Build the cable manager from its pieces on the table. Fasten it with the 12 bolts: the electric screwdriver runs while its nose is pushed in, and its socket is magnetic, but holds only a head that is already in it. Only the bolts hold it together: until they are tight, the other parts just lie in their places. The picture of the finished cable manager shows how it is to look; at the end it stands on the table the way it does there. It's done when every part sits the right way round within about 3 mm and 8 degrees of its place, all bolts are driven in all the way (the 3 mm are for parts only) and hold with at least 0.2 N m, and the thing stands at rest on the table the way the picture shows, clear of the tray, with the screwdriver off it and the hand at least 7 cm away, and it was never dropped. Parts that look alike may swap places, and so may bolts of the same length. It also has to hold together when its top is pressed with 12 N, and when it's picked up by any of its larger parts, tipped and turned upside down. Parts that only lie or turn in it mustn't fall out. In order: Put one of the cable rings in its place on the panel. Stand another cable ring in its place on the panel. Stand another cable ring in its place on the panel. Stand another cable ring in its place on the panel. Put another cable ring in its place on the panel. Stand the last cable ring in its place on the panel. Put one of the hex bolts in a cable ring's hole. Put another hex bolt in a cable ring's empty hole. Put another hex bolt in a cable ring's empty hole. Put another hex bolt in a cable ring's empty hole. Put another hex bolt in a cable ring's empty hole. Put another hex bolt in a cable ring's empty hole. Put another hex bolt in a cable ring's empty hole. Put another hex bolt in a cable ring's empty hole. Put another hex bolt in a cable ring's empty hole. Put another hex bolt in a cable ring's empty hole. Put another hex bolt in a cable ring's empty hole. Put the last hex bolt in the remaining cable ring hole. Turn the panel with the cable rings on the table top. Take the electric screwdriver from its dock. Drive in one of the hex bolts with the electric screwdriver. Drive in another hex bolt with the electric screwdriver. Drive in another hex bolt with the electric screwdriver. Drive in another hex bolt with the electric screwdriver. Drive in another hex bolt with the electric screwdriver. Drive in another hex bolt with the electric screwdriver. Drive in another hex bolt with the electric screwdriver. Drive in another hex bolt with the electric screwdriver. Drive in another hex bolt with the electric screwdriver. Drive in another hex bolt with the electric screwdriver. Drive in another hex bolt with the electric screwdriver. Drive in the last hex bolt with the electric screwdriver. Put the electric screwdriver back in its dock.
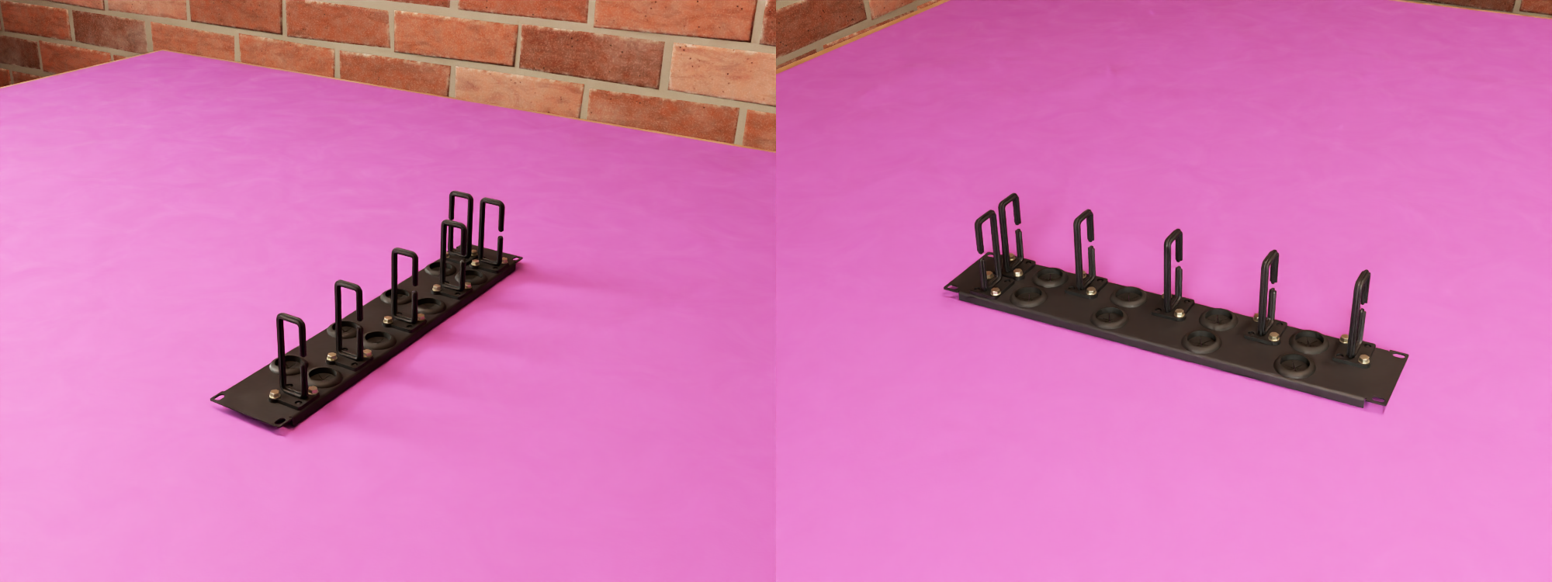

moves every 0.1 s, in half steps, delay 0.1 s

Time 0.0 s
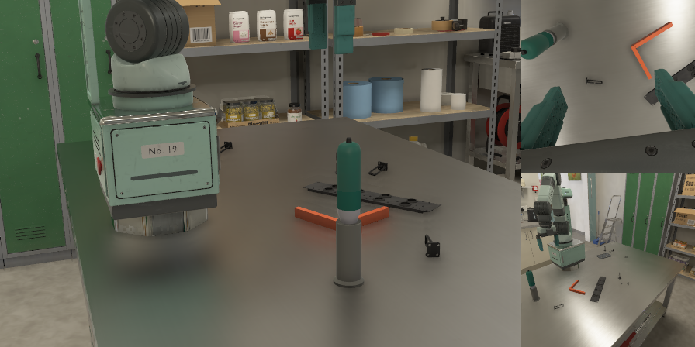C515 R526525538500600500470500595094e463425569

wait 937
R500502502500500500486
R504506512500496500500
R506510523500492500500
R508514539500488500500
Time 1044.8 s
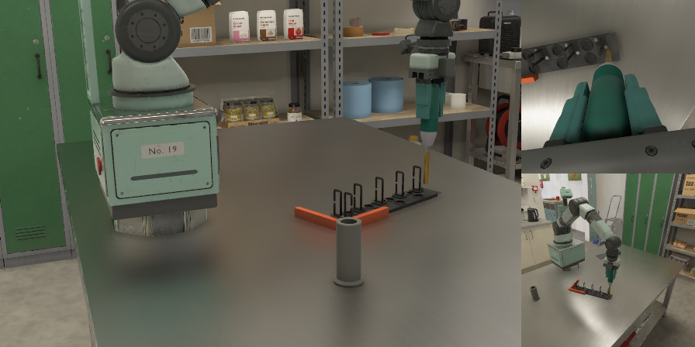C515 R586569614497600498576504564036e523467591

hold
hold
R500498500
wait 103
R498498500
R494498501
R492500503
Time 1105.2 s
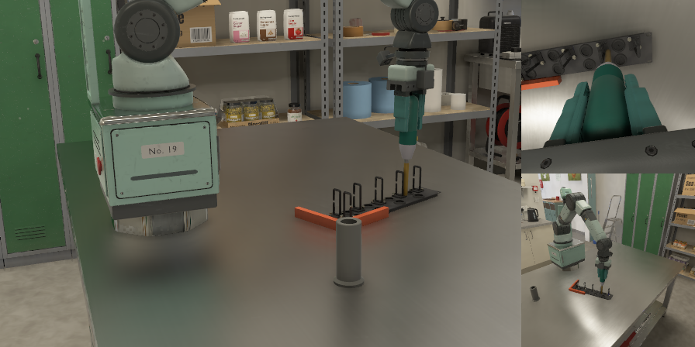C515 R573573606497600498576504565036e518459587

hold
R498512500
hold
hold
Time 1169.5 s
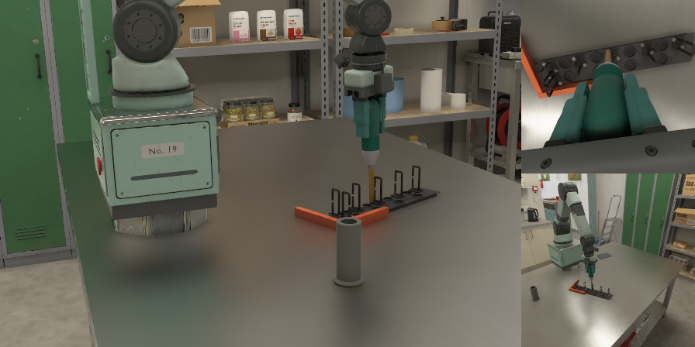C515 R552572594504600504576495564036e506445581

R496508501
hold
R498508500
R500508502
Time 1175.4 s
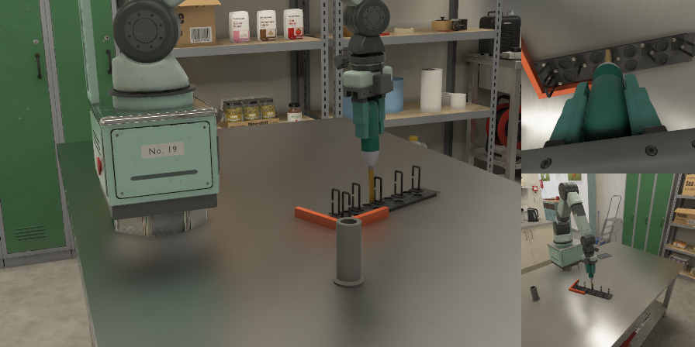C515 R552573594504600503576495564036e506445582

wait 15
R497504494504500499500
R498498486510500499500
R494498475517500495500
R489502467525500492500
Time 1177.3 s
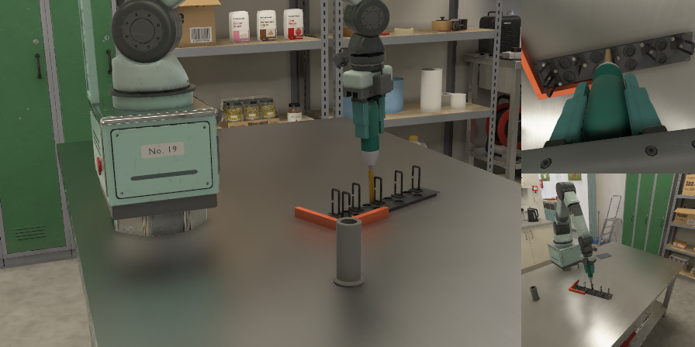C515 R551572591506599511576488564036e505445573

R486508460531500489500
R486512460531500489500
R486514458530500487500
R486514460528500488500
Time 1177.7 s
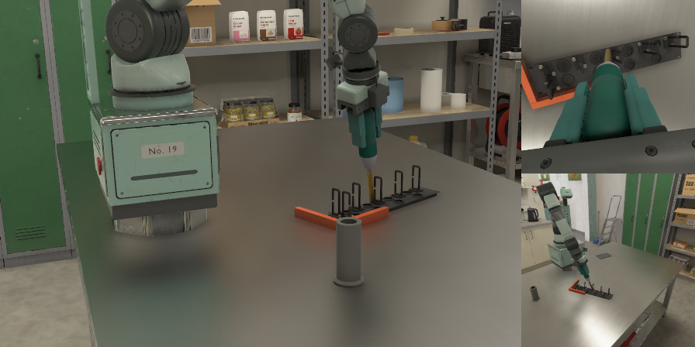C515 R548574583515592535574466558036e501450542

R489506467519500491500
R496496484508500497500
R496484499494500503500
R497472509481500507500
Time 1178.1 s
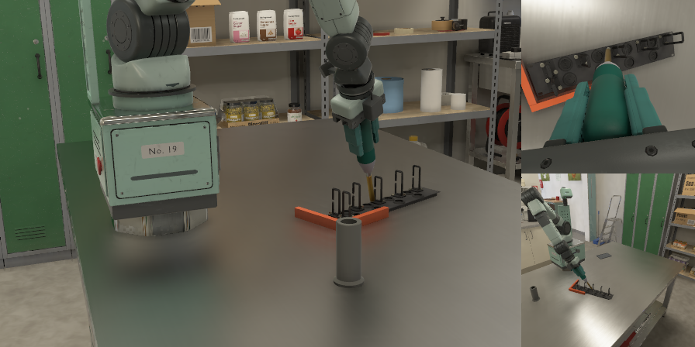C515 R546574579517589541573460556036e497454532

R500468516471500510500
R507472519468500513500
R511476517468500515500
R510482513468500515500
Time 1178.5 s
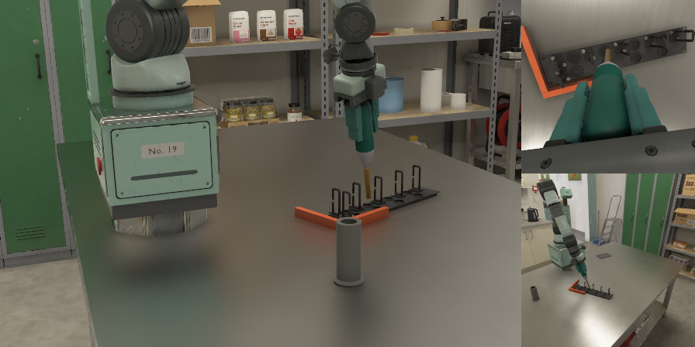C515 R547568582508598520575480563036e499443559

R510492511468500515500
R509498509470500515500
R507502503477502512490
R505504503487500508490
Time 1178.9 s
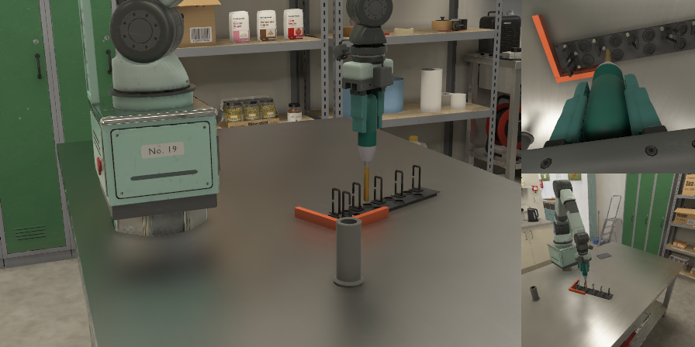C515 R549568584498600500577502564036e503443576

R502504502494500503490
R502500500500500500490
hold
R500498500
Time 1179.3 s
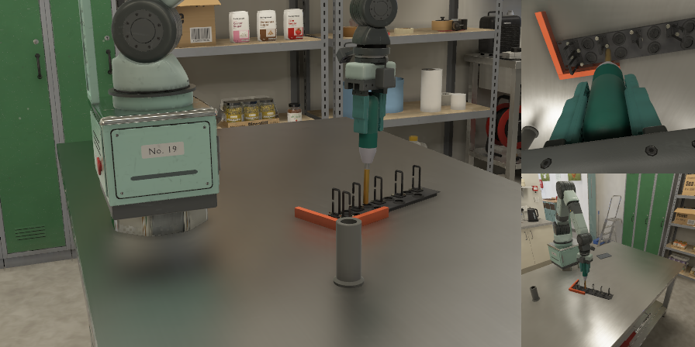C515 R549568584497600498576504564036e504444578

hold
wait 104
R496498503
R493498505
R493498507
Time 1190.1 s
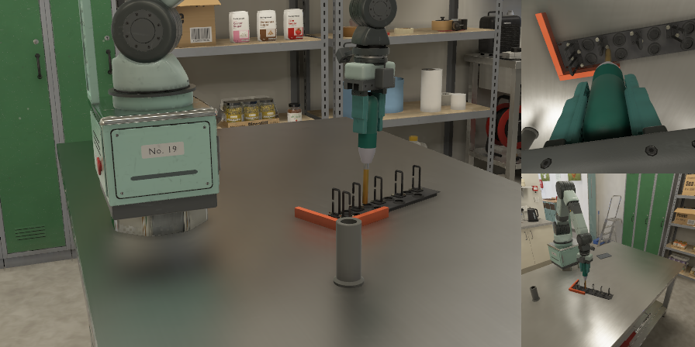C515 R549569585497600498576504564036e504444578

R495500505
R496502503
R498504500
R500504500
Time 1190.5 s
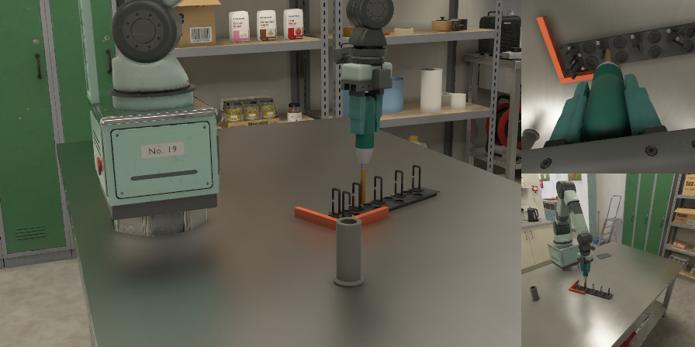C515 R548569586497600498576504564036e504444578

R500504500
R500502500
R500502500
R500504500
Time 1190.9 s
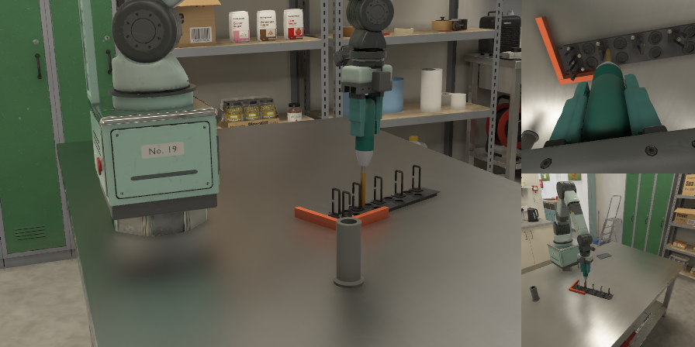C515 R548570586497600498576504564036e504444579

R500504500
R500504500
R500508500
R500508500
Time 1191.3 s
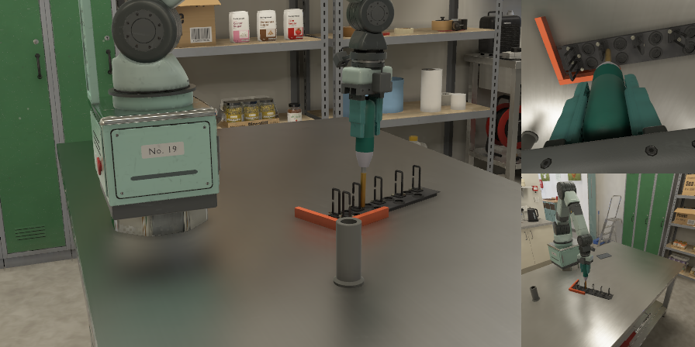C515 R548571586497600498576504564036e505444579

R500508500
R500508500
R500510500
hold
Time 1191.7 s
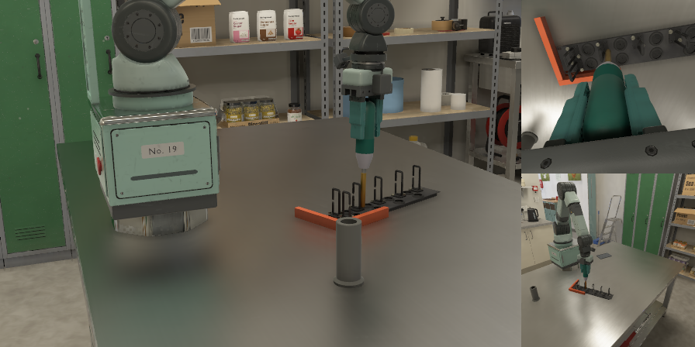C515 R548572586496600498576504564036e506445579

hold
hold
R500508498
hold
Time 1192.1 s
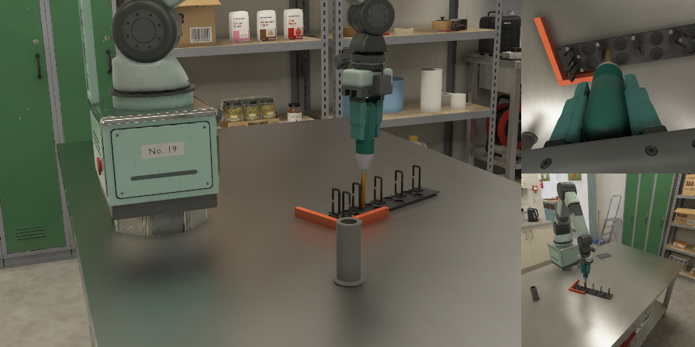C515 R548572586496600498576504564036e506445579

hold
R500508500
hold
hold
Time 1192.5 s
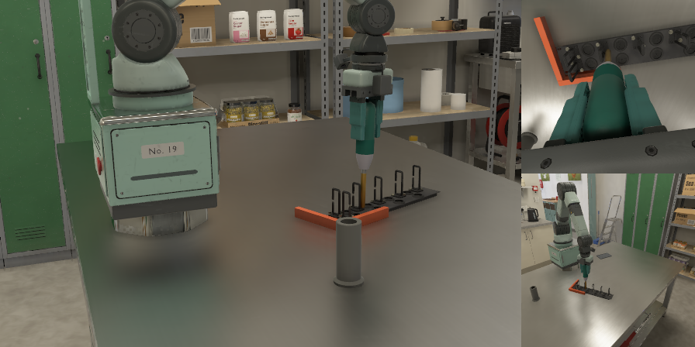C515 R548572585496600498576504564036e506445579

hold
hold
hold
hold
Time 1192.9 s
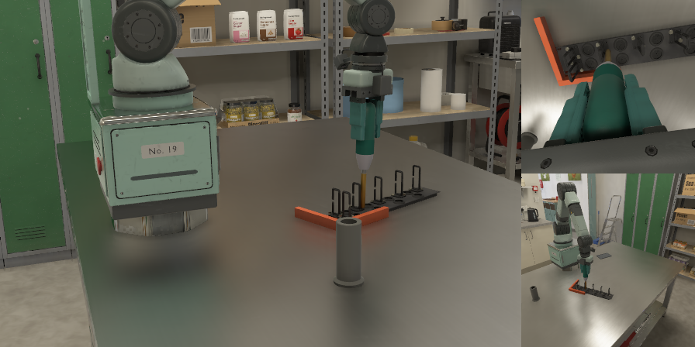C515 R548572585496600498576504564036e506445579

hold
hold
hold
hold
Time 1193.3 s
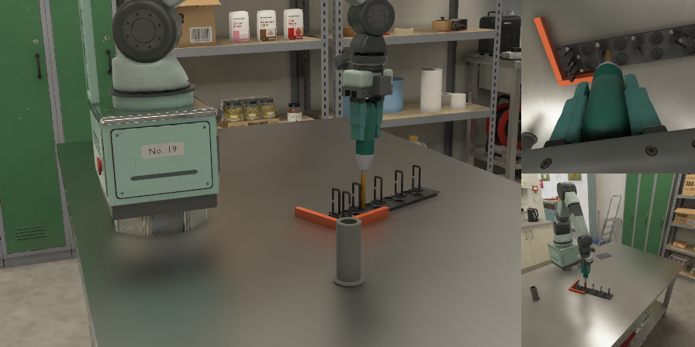C515 R548572585496600498576504564036e506445579

R498508500
hold
hold
hold
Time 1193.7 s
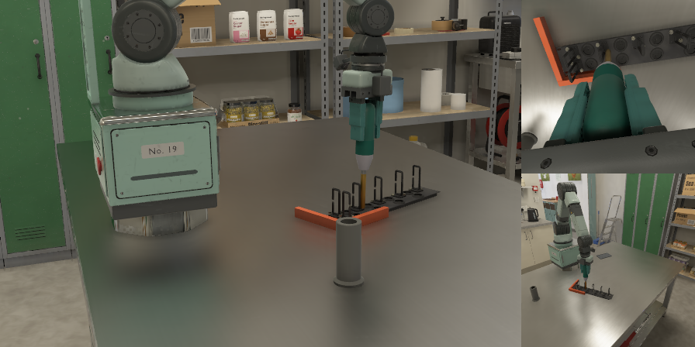C515 R548572586496600498576504564036e506445579

R500506500
hold
hold
hold
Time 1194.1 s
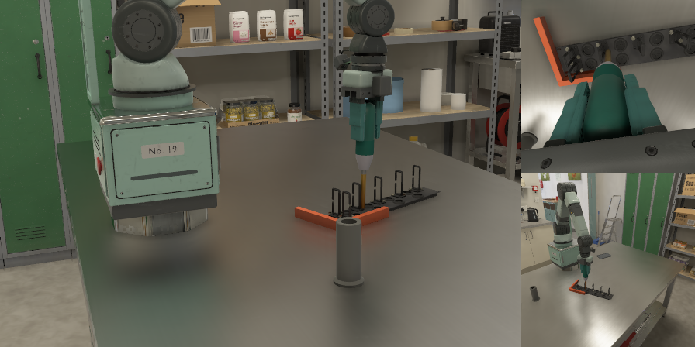C515 R548572586496600498576504564036e506445579

hold
R500508502
R500508500
hold
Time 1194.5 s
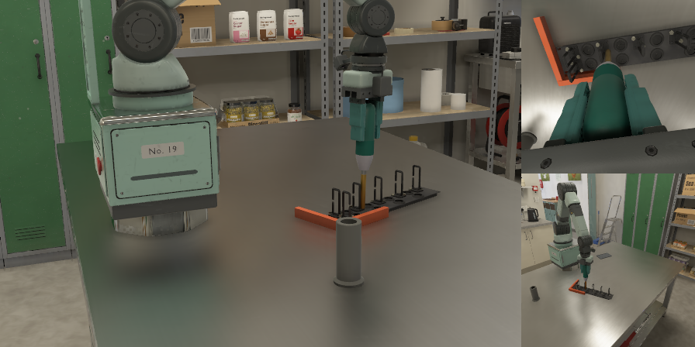C515 R548572586496600498576504565036e506446579

hold
hold
hold
hold
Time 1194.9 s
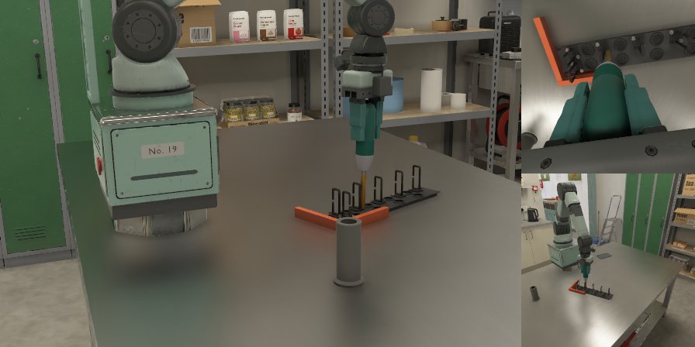C515 R548572586496600498576504564036e506446579

R500508500
hold
hold
hold
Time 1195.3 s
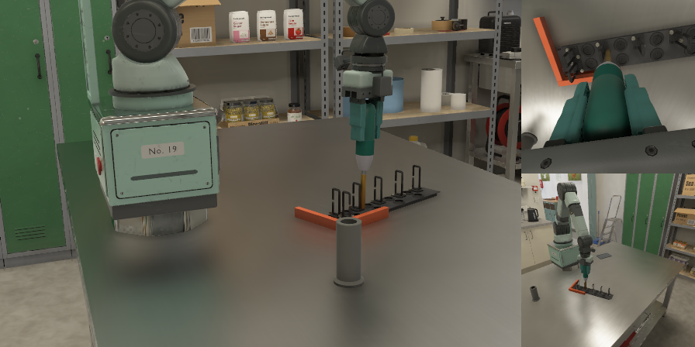C515 R548572586496600498576504564036e506446579

hold
hold
hold
hold
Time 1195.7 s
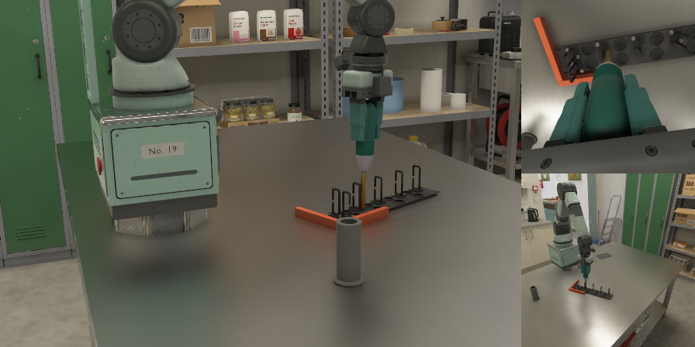C515 R548572586496600498576504564036e506446579

hold
hold
hold
hold
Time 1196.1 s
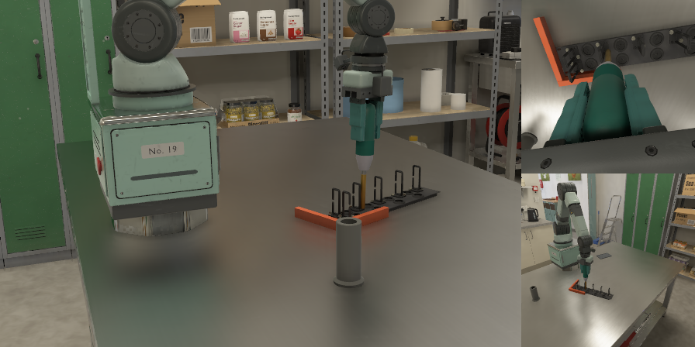C515 R548572586496600498576504564036e506446579

hold
hold
hold
hold
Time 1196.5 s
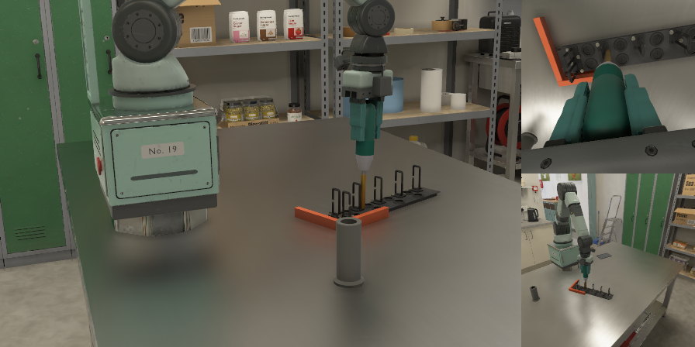C515 R548572586496600498576504564036e506446579

hold
hold
hold
hold
